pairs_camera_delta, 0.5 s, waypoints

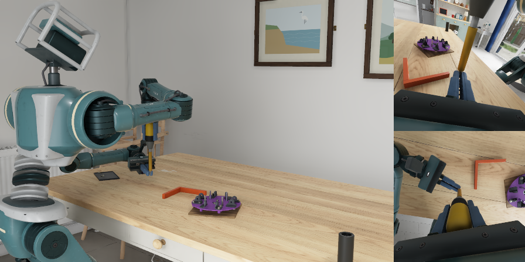R -191 26 1906, 0 99 15, 95 5 -32, 36. L -198 173 1939, 42 35 -84, -90 6 -43, 4. Base. Camera 543, 0 -99 -14

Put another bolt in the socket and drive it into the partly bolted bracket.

R: position x=+0 y=+2 z=+0 rotation rx=+0.3 ry=+0.0 rz=-0.2 grip=-36 | L: position x=+0 y=-5 z=-1 rotation rx=-0.3 ry=+0.1 rz=-0.2 grip=-4 | base forward=+0 left=+0 turn_left=+0.0
